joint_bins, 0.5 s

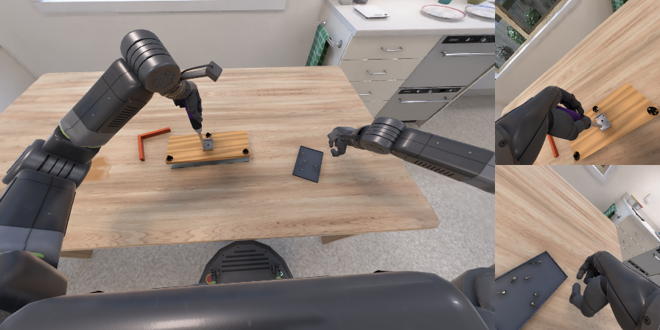R joints 71 75 -83 117 44 -57 62, 469 -346 57, 0 1 -100, 99 -11 0, 1, tips 18 35 107, 18 59 107, 6 43 74, -10 40 66, -22 39 59. L joints 73 32 -53 110 47 -104 58, 511 126 204, -6 0 -100, -100 -2 6, 10, tips 28 -37 122, 24 -59 124, 5 -65 125, -11 -43 56, -22 -42 51. Torso joints 242. Base. Head -3 53. Camera 108 -6 556, 53 -3 -85, -6 -100 0

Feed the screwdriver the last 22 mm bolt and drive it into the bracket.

128 128 128 128 128 128 128 2 128 128 128 128 128 128 128 128 128 128 128 128 128 128 128 132 127 124 127 128 125 127 36 135 143 133 130 120 130 128 117 132 128 128 128 128 128 128 128 128 128 128 128 128
